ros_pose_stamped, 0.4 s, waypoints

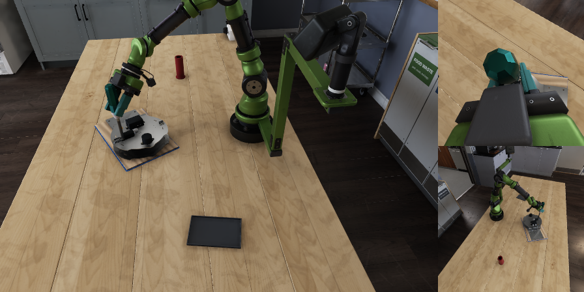R 479 80 192, 50 46 -73, 71 -71 4, 38. Camera 250 957 765, -9 -75 -65, -99 13 0
pose: {position: {x: 0.4792, y: 0.0796, z: 0.1921}, orientation: {x: -0.857, y: -0.364, z: -0.343, w: 0.121}}
gripper: {position: 0.0377}

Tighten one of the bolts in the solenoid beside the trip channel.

pose: {position: {x: 0.4752, y: 0.0877, z: 0.1928}, orientation: {x: -0.854, y: -0.375, z: -0.348, w: 0.092}}
gripper: {position: 0.0279}
